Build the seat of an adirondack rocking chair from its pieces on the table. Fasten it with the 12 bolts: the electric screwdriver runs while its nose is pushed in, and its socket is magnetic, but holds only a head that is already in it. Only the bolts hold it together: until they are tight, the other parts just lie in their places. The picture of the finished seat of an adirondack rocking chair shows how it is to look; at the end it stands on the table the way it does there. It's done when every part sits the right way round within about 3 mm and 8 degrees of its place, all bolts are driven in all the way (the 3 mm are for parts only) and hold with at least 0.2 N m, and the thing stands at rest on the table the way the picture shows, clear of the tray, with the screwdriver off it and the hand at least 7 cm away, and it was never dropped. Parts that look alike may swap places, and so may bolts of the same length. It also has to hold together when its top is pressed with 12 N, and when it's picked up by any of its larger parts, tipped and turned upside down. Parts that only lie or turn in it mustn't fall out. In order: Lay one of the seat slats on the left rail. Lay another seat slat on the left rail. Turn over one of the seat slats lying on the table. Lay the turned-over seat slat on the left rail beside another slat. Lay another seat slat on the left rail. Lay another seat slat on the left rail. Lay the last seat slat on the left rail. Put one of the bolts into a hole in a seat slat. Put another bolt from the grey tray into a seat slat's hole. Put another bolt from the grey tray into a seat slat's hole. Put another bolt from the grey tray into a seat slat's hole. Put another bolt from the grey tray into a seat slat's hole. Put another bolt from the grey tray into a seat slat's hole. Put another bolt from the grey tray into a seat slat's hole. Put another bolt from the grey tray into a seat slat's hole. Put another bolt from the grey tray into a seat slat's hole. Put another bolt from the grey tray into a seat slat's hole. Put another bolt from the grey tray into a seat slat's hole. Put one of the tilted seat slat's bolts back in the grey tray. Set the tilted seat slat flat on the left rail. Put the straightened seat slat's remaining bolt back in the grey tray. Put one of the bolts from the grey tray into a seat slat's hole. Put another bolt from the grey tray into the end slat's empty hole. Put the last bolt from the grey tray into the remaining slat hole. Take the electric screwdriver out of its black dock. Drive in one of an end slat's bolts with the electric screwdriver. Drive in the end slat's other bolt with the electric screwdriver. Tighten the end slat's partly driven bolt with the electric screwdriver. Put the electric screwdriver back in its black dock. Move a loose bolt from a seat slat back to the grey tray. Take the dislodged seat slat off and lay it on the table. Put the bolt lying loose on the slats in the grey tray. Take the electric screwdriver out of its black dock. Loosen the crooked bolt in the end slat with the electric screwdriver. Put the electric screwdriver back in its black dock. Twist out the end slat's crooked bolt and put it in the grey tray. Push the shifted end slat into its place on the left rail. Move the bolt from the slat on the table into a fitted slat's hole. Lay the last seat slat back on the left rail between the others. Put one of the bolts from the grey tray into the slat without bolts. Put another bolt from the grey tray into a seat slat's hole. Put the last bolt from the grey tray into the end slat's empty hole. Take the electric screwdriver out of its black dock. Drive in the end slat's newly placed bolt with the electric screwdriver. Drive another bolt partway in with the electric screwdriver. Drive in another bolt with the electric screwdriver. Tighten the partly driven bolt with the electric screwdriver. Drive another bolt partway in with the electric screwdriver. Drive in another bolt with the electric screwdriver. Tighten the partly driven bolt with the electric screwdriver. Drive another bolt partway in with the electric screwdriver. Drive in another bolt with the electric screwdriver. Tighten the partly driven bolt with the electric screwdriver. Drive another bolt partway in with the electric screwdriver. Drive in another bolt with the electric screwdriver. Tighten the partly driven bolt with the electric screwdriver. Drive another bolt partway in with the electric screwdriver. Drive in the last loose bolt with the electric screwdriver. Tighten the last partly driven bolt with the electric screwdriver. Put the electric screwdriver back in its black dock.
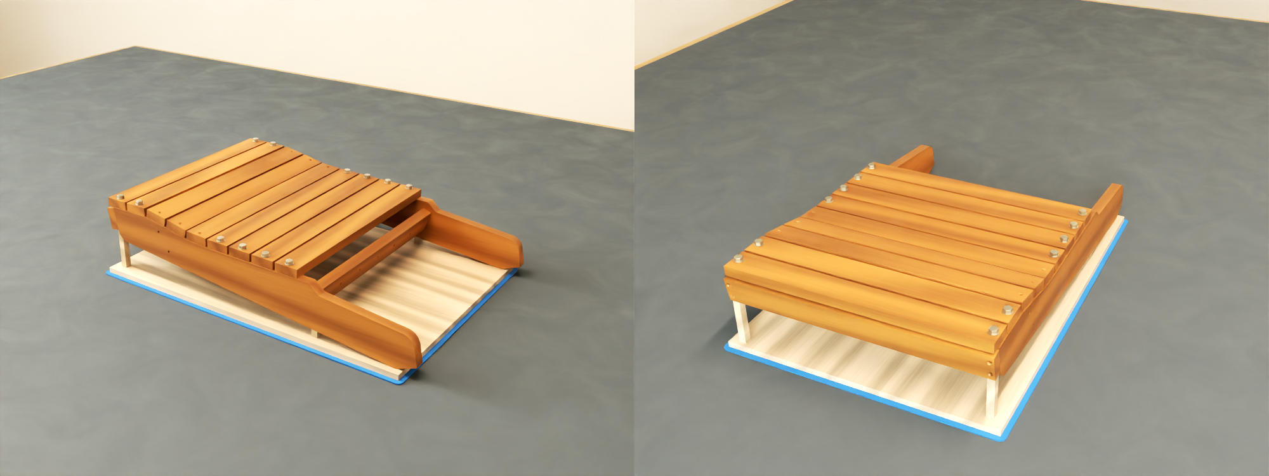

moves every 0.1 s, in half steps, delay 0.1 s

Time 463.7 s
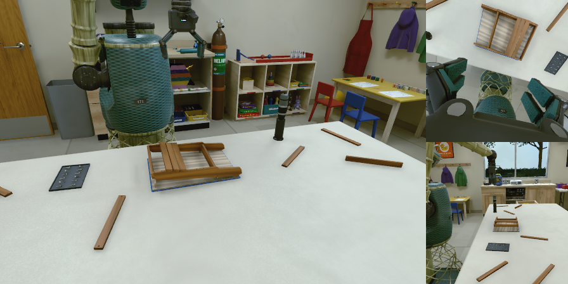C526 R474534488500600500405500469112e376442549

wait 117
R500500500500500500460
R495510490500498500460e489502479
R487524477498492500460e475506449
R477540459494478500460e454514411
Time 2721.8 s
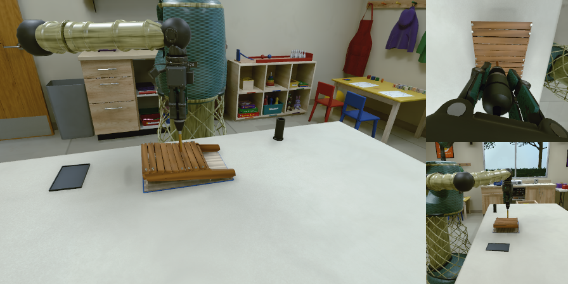C526 R473570454500600500494500600035e357519483

R507500480500434500500
R509500479500432500500
R509494477498432500500e512502495
R509496479500434500500
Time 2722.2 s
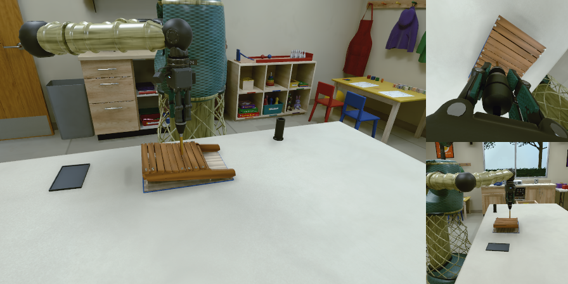C526 R475571449500600500447500585035e359520482

R507496482500434500500
R509494479500434500500
R509498481500434500500
R509498477500432500500e512504493
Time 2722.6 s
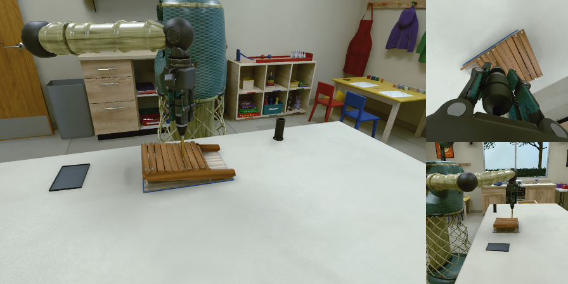C526 R476570445500600500413500549035e362520481

R507498478500432500500
R509500479498434500500
R509502481498440500500
R509502477500452500500e512508495
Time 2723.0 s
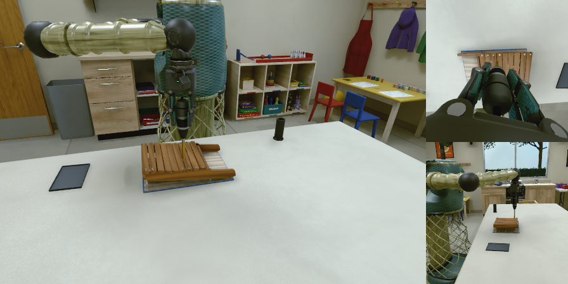C526 R478571440500600500400500500035e365520479

R506508476500468500500
R505508486500484500500
hold
hold
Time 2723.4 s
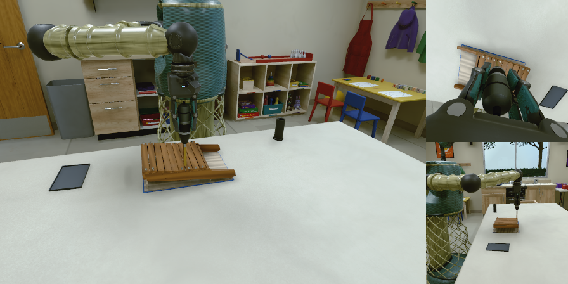C526 R479572435500600500403500475035e367522478

R500496502
hold
hold
hold
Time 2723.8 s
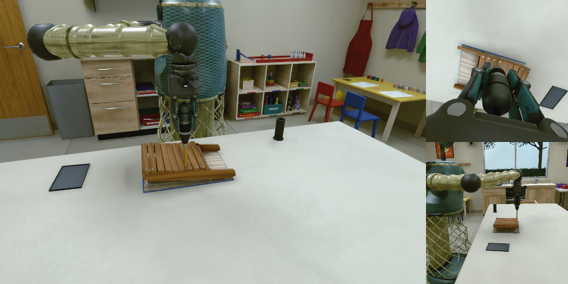C526 R479572435500600500403500475035e367522478

hold
R500498500500498500500
hold
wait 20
R496492498
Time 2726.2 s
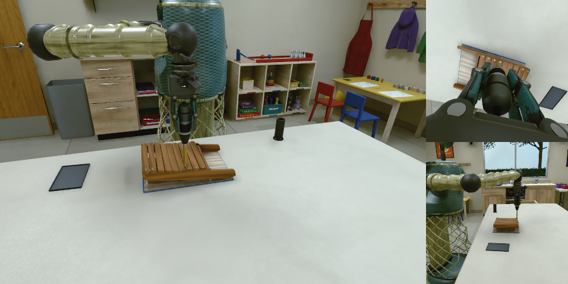C526 R479572435500600500403500474035e367522478

R490490495
R488496493
R490504495
R494506496
